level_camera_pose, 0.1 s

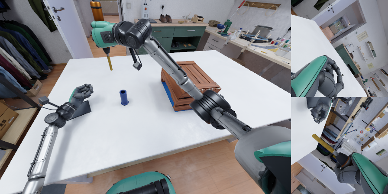R -165 137 467, -28 12 95, -94 15 -30, 0, tips 34 65 102, 20 39 66, 6 37 66, -10 34 62, -22 32 59. L -272 372 404, 83 -11 55, 55 -8 -83, 0, tips 18 -40 106, 19 -52 108, 6 -45 64, -10 -42 58, -22 -41 52. Base. Head -14 37. Camera 1244, 3 74 68, 100 -4 0
R459534367472512595406515470000t500500500i500500500m500500500r500500500l500500500 L432593351583489555555492417000t500500500i500500500m500500500r500500500l500500500 B500500500 E500500

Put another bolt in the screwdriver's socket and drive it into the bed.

R447541367474512596405515472000i501508490m499510493r499510493l501507488 L435591353586481548549499413000t499497499i501503498l501501501
